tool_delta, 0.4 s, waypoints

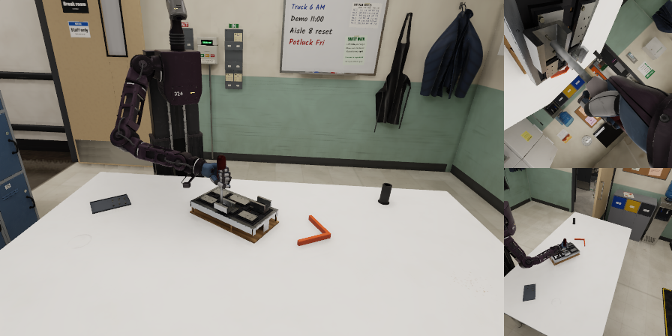R -72 487 952, 57 9 -82, 80 19 57, 0, tips 30 55 85, 16 29 61, 5 28 61, -7 24 58, -18 23 57. Base. Camera 671, 1 41 91, 100 -2 0

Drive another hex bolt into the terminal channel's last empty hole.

R501501501500501499500t498503499i502509483m500509487r498513490l499511479 B500500500
